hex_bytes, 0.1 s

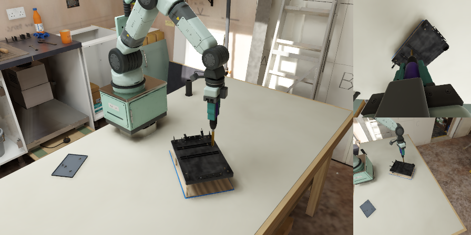R 121 576 1021, 0 100 0, -43 0 -90, 35. Camera 838, -2 50 87, 100 3 0

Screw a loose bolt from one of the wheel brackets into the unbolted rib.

800800800800800800BD3
